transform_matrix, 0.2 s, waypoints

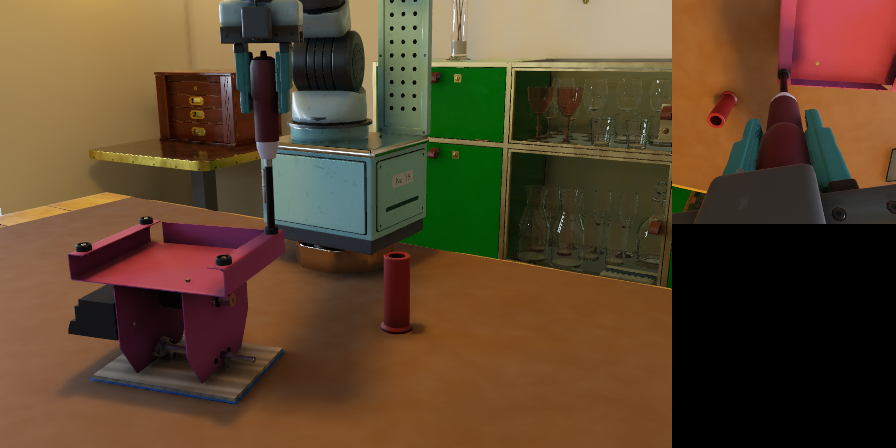R 406 164 344, 0 0 -100, 51 -86 0, 36. Camera 1062 734 417, -79 -56 -26, -57 82 -2
matrix: 0.861 0.508 -0.001 0.406 0.508 -0.861 -0.003 0.164 -0.003 0.002 -1.000 0.344; gripper: 0.036

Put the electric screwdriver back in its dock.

matrix: 0.861 0.508 0.003 0.405 0.508 -0.861 -0.001 0.165 0.002 0.002 -1.000 0.357; gripper: 0.027
